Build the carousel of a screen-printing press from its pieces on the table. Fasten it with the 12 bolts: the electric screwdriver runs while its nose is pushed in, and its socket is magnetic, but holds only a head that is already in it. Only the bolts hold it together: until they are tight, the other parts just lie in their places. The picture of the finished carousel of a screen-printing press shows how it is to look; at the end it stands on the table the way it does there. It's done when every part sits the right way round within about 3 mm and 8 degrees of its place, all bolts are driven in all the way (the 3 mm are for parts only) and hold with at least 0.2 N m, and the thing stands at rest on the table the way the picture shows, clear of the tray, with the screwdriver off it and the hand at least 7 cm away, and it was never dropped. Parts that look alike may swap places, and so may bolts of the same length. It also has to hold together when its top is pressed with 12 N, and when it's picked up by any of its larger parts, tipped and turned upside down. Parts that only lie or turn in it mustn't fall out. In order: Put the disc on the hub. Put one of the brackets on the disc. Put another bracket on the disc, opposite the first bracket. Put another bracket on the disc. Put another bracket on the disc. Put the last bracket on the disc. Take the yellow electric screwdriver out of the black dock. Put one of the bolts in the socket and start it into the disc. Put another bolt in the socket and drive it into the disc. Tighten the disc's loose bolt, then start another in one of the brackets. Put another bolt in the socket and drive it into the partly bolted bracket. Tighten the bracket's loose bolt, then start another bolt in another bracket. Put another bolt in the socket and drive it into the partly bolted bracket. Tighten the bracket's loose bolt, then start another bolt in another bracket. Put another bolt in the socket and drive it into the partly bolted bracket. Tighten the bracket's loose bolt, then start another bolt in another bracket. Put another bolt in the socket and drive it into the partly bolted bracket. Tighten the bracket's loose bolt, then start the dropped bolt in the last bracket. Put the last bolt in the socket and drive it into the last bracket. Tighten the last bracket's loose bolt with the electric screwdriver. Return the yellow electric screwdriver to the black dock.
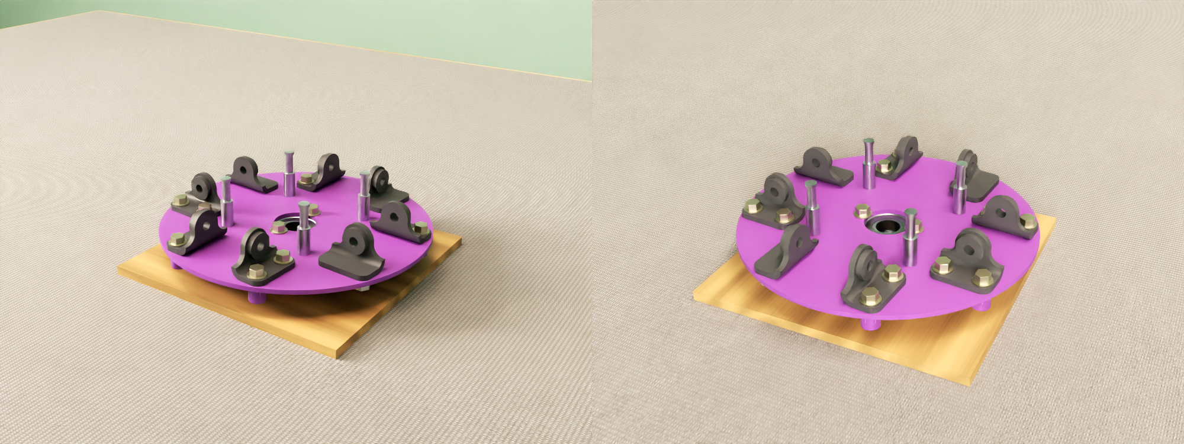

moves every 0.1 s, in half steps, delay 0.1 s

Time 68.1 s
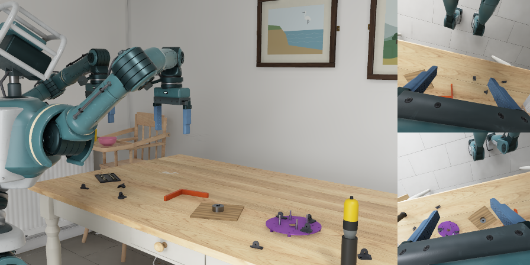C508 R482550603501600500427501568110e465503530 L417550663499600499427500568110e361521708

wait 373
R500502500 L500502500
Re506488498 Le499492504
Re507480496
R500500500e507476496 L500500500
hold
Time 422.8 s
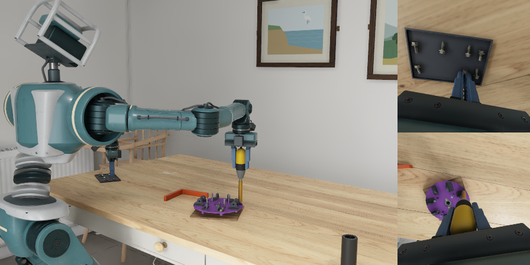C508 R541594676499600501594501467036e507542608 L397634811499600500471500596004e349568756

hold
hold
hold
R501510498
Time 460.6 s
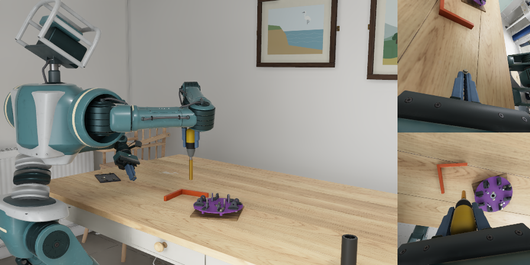C508 R488579705499600500594501467036e503540631 L438622745540553425427470439004e352588745

R416490547 L575490420481520449500
R415488545 L574490418483518449500
R414486548 L568488426486516450500
R412486548 L562490432487514454500
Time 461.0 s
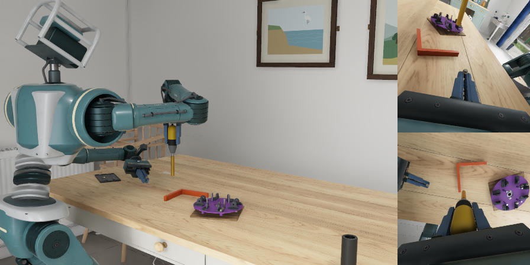C508 R470577715499600500594501467036e497537644 L453620729544528415412493452004e363594737

R416488547 L541486455491508469500
R419492544 L519478480496504487500
R442500531 L501480498
R469512515 L498490501
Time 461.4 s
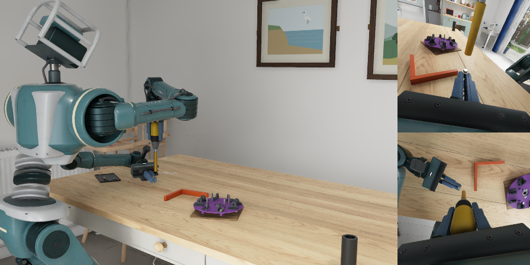C508 R456576723499600500595501467036e489535656 L457616725544521413411501455004e368596734

R493514504501500502500 L500498500500500500500
hold
L500500500
hold
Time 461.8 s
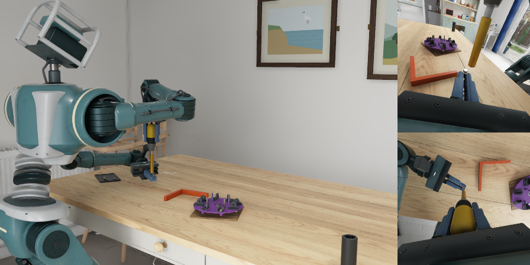C508 R455578723499600500594502467036e489536657 L457616725544521413411501455004e368596734

hold
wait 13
L499498496
L498498492
L496496493
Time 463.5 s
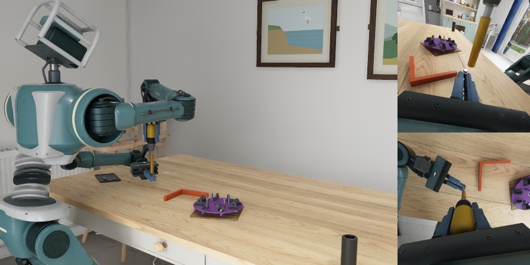C508 R455578723499600500594502467036e489536657 L457616724544521413411501455004e367596734

L496494495
L496494495
L498494494
L498494494
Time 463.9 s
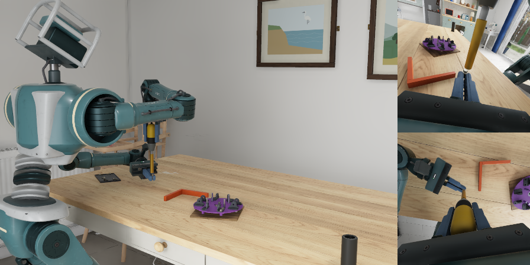C508 R455578723499600500594502467036e489536657 L456615723544521413411501455004e366597733

L499496496
L499498498
hold
hold
hold
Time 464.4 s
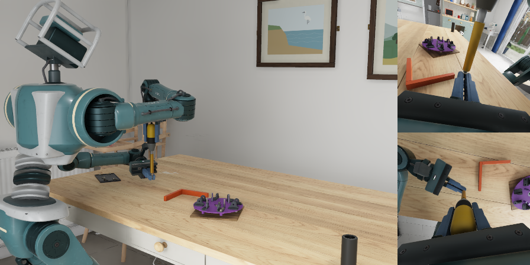C508 R455578723499600500594501467036e489536657 L456614722544521413411501455004e365597733

hold
hold
hold
L498498501
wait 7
L501498502
L501492502
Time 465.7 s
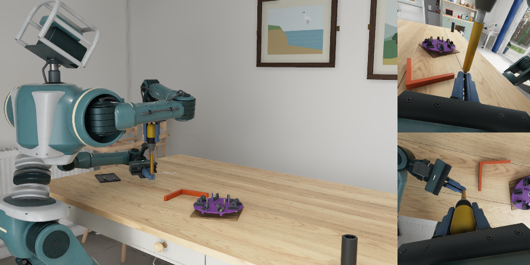C508 R455578723499600500594501467036e489536657 L456614723544521413411501455004e365597733

L500486500
R500500500 L499484498
L500484500
L500488500
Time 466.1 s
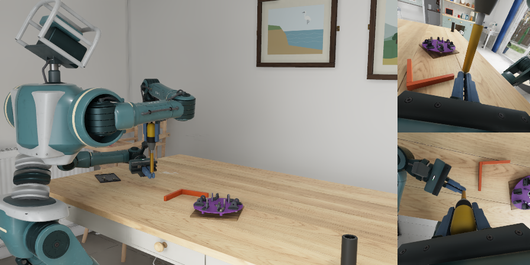C508 R455577723499600501594502467036e489536657 L456612723544521413411501455004e365597734

hold
L500496500
hold
hold
hold
hold
hold
hold
hold
hold
L500496500
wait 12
L500498500498500499514
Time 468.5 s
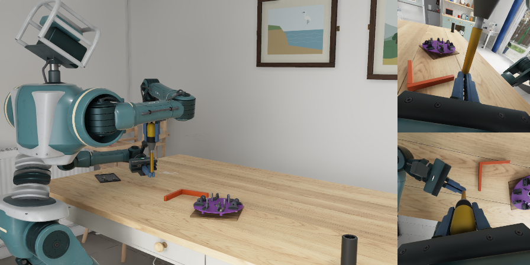C508 R455577723499600501594501467036e489536657 L456611723544521413411501455004e365597734

hold
hold
hold
R500494500 L497504503
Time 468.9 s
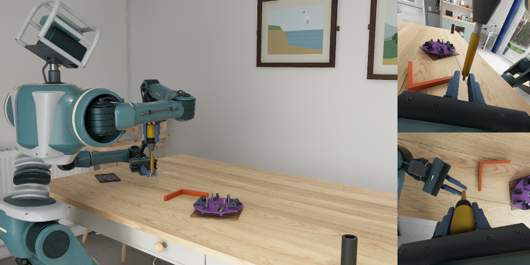C508 R455578723499600500594502467036e489536657 L456611723544520413411501455018e365597734

R502478499 L490504515
R508470491 L482506532501498504492
R525478472e521484473 L475508543503498510500
R543490452e537476448 L469512551506494519500
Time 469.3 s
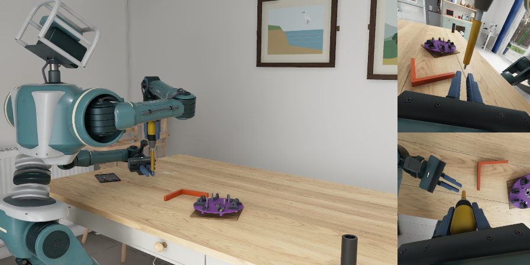C508 R457574721499600500595501467036e491534654 L453612729544522413411498454010e364595736

R557498438 L459516562510490535500
R565502427 L449518571513486546500
R567504422e544502415 L442516581515482552500
R567508421 L437516587517478553500
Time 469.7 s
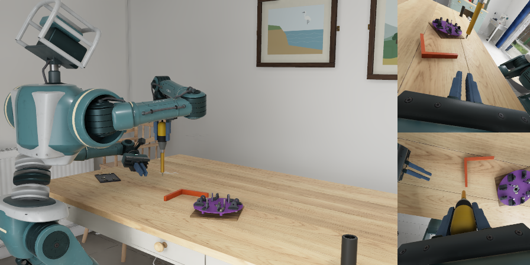C508 R471575706499600501594502467036e501533637 L443616744543543421420477444010e357590744

R561508424 L437516587517476551500
R561510424 L438516588519474551500
R560512420 L436518589519472551500
R561510422 L436518589520470546500
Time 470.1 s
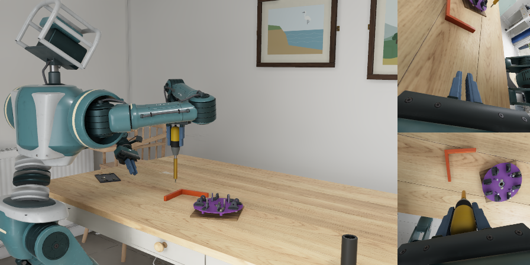C508 R484577689498600501594502467036e506535618 L429620763535568436445459427010e351582750

R563506428499500498500 L440518590521466544500
R563510436 L442516589522464541500e486462516
R559522444 L440514588524462539500
R544534456 L438516588525462537500
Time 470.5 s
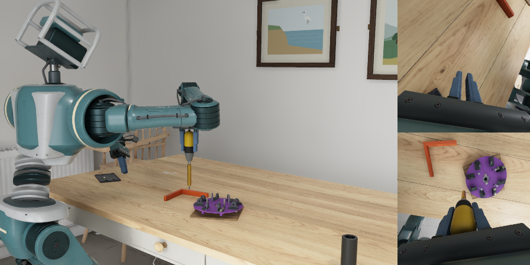C508 R498582674499600501595501467036e507537601 L414624784524588459485462409010e347574754

R523542477 L439520590524460535500
R508542491 L438516595528458532500
R501532498 L437514591529456529500
R499520498 L437510587529458527500
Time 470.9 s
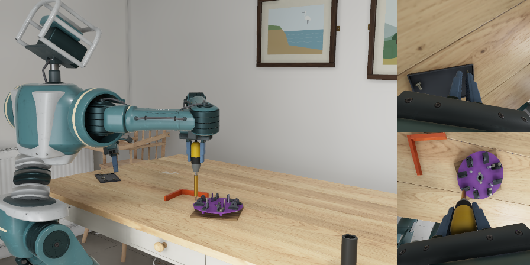C508 R500590672499600501595501467036e507541597 L400627804512598483522481404010e345570756

L443510577527462523500
L454510563524468518500
L468506542516478512500
L482502524510488507500
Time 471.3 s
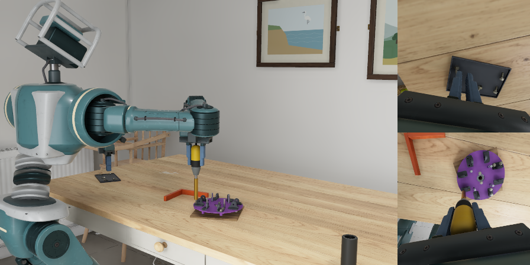C508 R500591672499600500595501467036e507541597 L392628815502600498541497409010e345568756

L495500510505496503500
hold
hold
hold
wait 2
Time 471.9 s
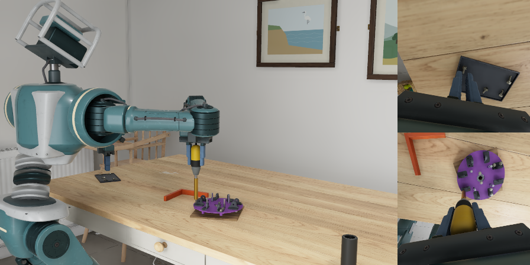C508 R500591672499600501595501467036e507541597 L391628817501600500543500410010e345568757

hold
hold
hold
hold
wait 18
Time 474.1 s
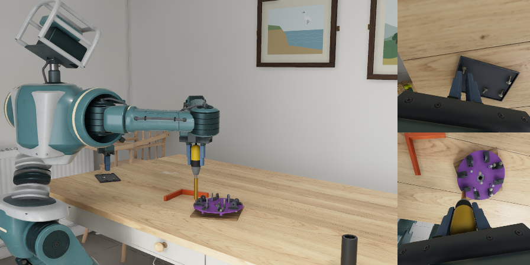C508 R500591672499600501595501467036e507541597 L391628817501600500543500410010e345568757

hold
hold
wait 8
L500502500
R498498501 L498512499
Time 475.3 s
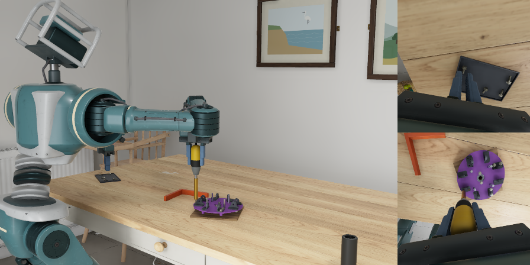C508 R500591672499600501595501467036e507541597 L391628817501600500543500410010e345568756

L498520499
L498520499
L500516500e501498502
R498498499 L500512500
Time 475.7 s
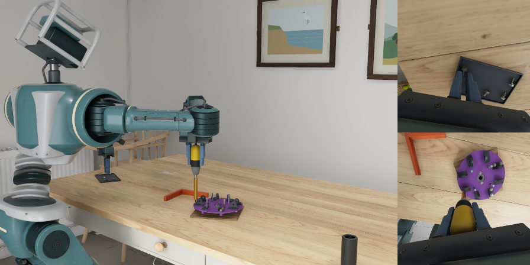C508 R500591672499600500595501467036e507541597 L391633816501600500543499410010e345569756

R498498501 L500508500
R500500500 L501506496
L502504493
L503508495
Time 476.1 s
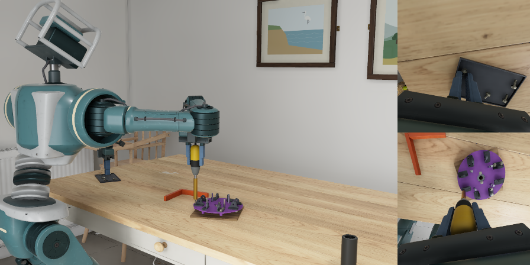C508 R500591672499600501595501467036e507542597 L391633816501600501543500410011e345569756

L501510498
L500504500
hold
L500502500500500500490
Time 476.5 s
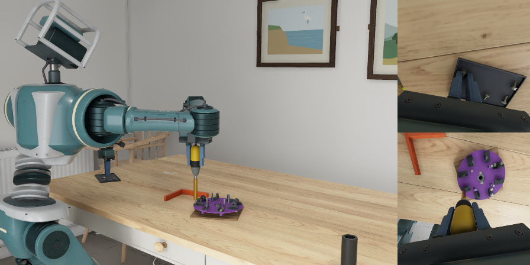C508 R500591672499600501595501467036e507542597 L391634816501600500543500410010e345570756

hold
hold
hold
hold
hold
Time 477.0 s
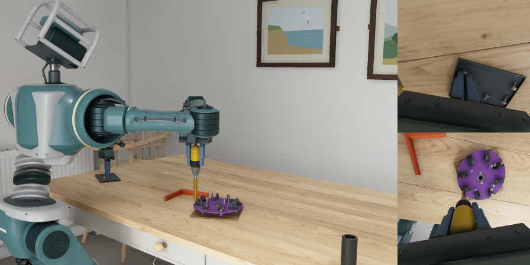C508 R500591672499600501595501467036e507542597 L391634816501600500543500410004e345570756

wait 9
R498502501
R498504501
R500506500
R501504502
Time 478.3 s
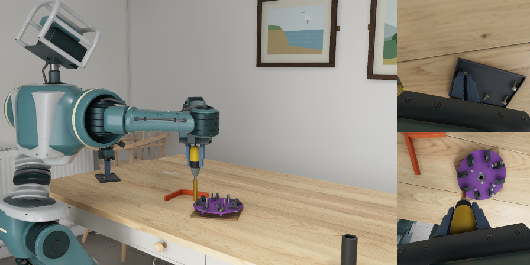C508 R500592672499600501595501467036e507542597 L391634816501600500543500410004e345570756

R500504500
R500504500
hold
R500500500
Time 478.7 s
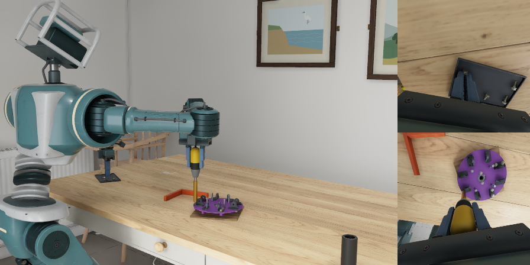C508 R500593672499600501595501467036e507542597 L391634816501600500543500410004e345570756

hold
hold
Re501514502
hold
hold
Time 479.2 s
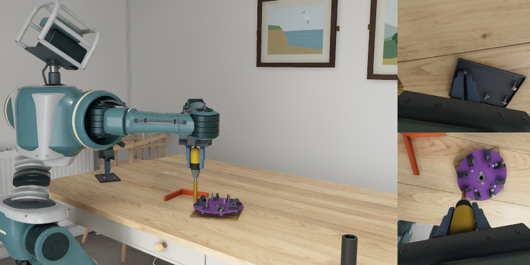C508 R500594671499600500595501467036e507545597 L391634816501600500543500410004e345571756

R501504502
R500514500
R500514500
R498514501
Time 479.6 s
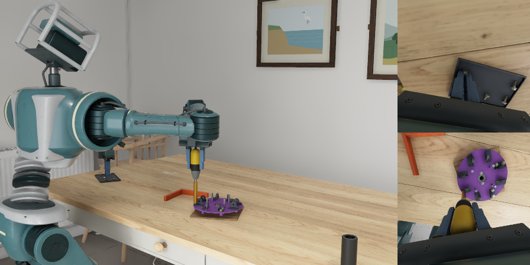C508 R500594672499600501595501467036e507545597 L391634816501600500543500410004e345571756

hold
hold
hold
hold
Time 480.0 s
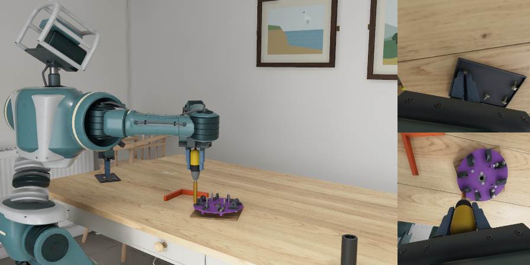C508 R499595672500600500594500467036e507545597 L391634816501600500543500410004e345571756

hold
hold
hold
hold
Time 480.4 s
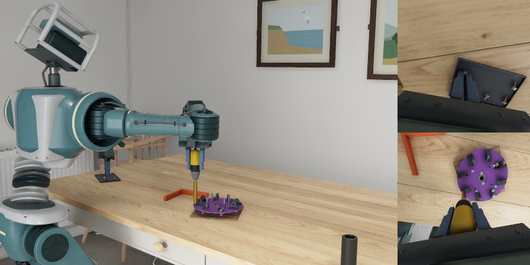C508 R499595672500600500595500467036e507545597 L391634816501600500543500410004e345571756

hold
hold
hold
R500508500
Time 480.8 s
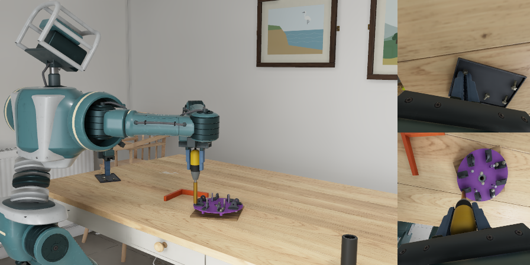C508 R499595672500600500595500467036e507545597 L391634816501600500543500410004e345571756

hold
hold
hold
R500506500
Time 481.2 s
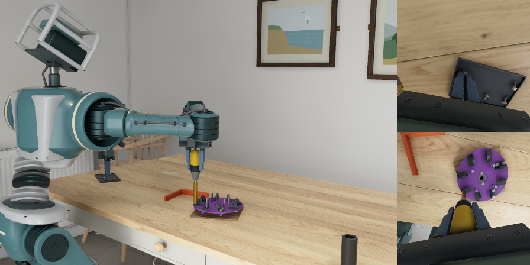C508 R500595672500600500595501467036e507545597 L391634816501600500543500410004e345571756

R500498500 L500488500
R500484500 L502472499
R498472501 L511464488495506497500
R499456502 L523466471490514493500
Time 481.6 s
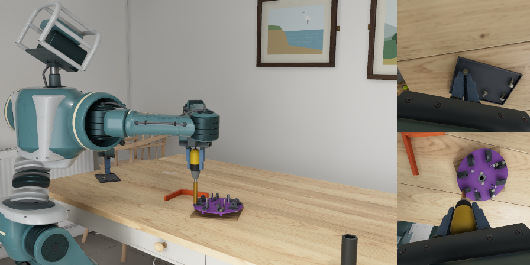C508 R499592672499600501594501467036e507544597 L392630815502600499541498409004e344570757

R494442508 L538480443481526485500
R486432516 L552492419473538479500
R468448540 L563496407469544473500
R448474565 L568494404469544471500
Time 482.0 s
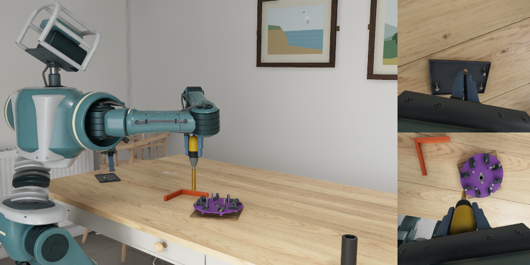C508 R496580676499600501594501467036e507540603 L403627799513597480516478404004e343573756

R437490576 L568494404470542469500e512520492
R431490580 L568492402472542467500
R431490578e485484592 L567492406475540463500
R431492578 L569494405476538461500
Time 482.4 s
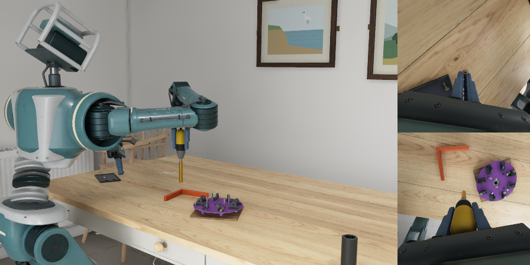C508 R482578693499600500595501467036e506538623 L417625779525586455479460411004e346577754

R431492580 L567498406476536459500
R433492578 L563500407477534457500
R430488576 L563496409479534454500
R432490576 L564492411480530452500
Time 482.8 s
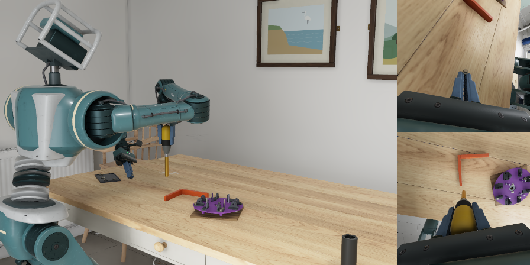C508 R465577711499600500595501467036e498536642 L433624756536564432440460430004e351585749

R435490573 L566492410481528449500
R442492565 L565496413483524449500
R461502545 L569496414483522447500
R481512522 L571492419483518447500e548536463
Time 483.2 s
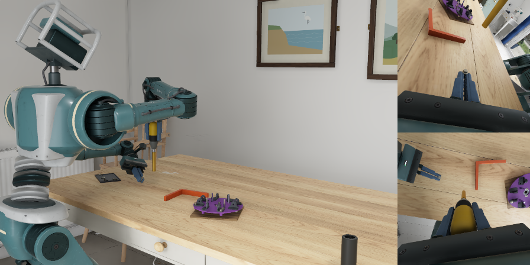C508 R455576723500600500595500467036e489534656 L448623737543538418418480447004e360593741

R495512505 L565490423486516450500
L554484428487514456500
L532476453492508473500
L512472478497502488500
